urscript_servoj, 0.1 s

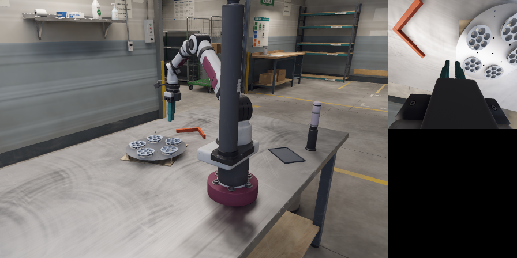R joints 24 46 73 -14 64 124, 483 -201 123, 12 -1 -99, -23 97 -4, 13. Camera -425 704 510, 61 -72 -33, -77 -64 -1
servoj([0.4126, 0.8076, 1.2747, -0.2516, 1.1122, 2.1716])
rq_move(215)

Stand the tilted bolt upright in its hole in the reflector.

servoj([0.3429, 0.8668, 1.2211, -0.2190, 1.0942, 2.2329])
